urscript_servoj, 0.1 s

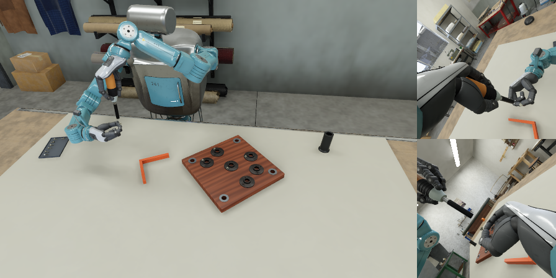R joints 68 22 -45 64 142 -62 9, 596 -24 957, -56 81 16, 83 56 0, 0, tips 18 40 106, 19 54 107, 6 45 64. L joints 117 6 -58 74 62 -94 32, 613 -19 1103, 11 3 -99, -88 48 -8, 20, tips 16 -22 125, 25 -60 126, 6 -56 125. Torso joints 163. Base. Camera 1351 481 1550, -76 -16 -63, -18 98 -3
servoj([1.1862, 0.3926, -0.7812, 1.1147, 2.4730, -1.0859, 0.1516]) # right
rq_move(255) # right
set_thumb([0.018, 0.040, 0.106]) # right
set_index([0.019, 0.054, 0.107]) # right
set_middle([0.006, 0.045, 0.064]) # right
servoj([2.0344, 0.1015, -1.0137, 1.2900, 1.0847, -1.6322, 0.5570]) # left
rq_move(201) # left
set_thumb([0.016, -0.022, 0.125]) # left
set_index([0.025, -0.060, 0.126]) # left
set_middle([0.006, -0.056, 0.125]) # left
set_torso([0.163])
set_base([0.000, 0.000, 0.0000])

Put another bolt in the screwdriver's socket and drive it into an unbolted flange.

servoj([1.1858, 0.3934, -0.7810, 1.1167, 2.4732, -1.0853, 0.1522]) # right
rq_move(253) # right
set_thumb([0.018, 0.043, 0.104]) # right
set_index([0.020, 0.051, 0.106]) # right
servoj([2.0114, 0.1231, -1.0523, 1.3472, 1.0707, -1.6185, 0.6267]) # left
rq_move(240) # left
set_thumb([0.017, -0.037, 0.122]) # left
set_index([0.022, -0.049, 0.123]) # left
set_middle([0.007, -0.052, 0.124]) # left
